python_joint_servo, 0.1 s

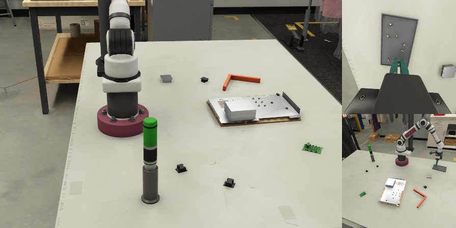R joints -90 43 101 -13 40 -2, 5 419 797, 2 2 -100, 99 -12 2, 6. Camera 1 -1324 1496, 11 88 -47, 99 -11 2
arm.servo_j([-1.571, 0.747, 1.769, -0.218, 0.699, -0.036])
arm.gripper.move(0.006)

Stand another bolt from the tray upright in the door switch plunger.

arm.servo_j([-1.572, 0.676, 1.889, -0.325, 0.596, 0.016])
arm.gripper.move(0.004)
